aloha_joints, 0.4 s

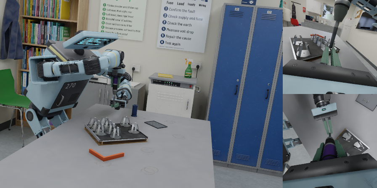R joints 130 -3 -80 94 -78 99 -6, 377 97 268, 1 0 -100, 97 25 1, 33. L joints 74 67 -87 125 23 23 -152, 376 103 123, 25 -97 1, -97 -25 0, 8. Torso joints 382. Base. Camera 1483 -1687 649, -44 88 -20, 88 47 11
[1.297, 1.175, -1.523, 2.183, 0.394, 0.402, -2.658, 0.08, 2.272, -0.046, -1.392, 1.640, -1.360, 1.726, -0.099, 0.30, 0.382, 0.000, 0.000, 0.000]

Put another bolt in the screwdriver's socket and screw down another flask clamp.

[1.296, 1.175, -1.523, 2.182, 0.394, 0.403, -2.659, 0.08, 2.278, -0.047, -1.385, 1.636, -1.354, 1.733, -0.101, 0.00, 0.382, 0.000, 0.000, 0.000]
